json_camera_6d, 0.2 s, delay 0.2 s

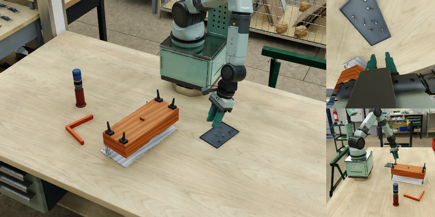R 199 51 1800, -29 83 47, 45 55 -70, 28. Camera 1239, 0 -80 -61
{"arm": {"position": [0.199, 0.051, 1.800], "rotation": [0.843, -0.006, 0.538, 0.451, 0.552, -0.701], "gripper": 0.028}}

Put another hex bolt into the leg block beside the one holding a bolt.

{"arm": {"position": [0.230, 0.092, 1.829], "rotation": [0.723, 0.134, 0.677, 0.534, 0.514, -0.671], "gripper": 0.028}}
